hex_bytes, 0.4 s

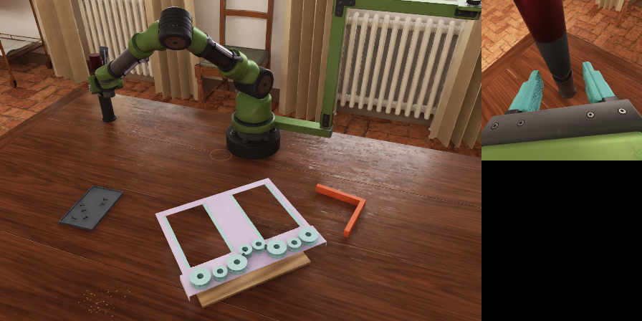R -457 583 1236, -38 51 77, 90 0 44, 63. Camera 1478, -1 58 81, 100 1 0

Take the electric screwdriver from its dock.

8887F58CE7FC7F57FB55B
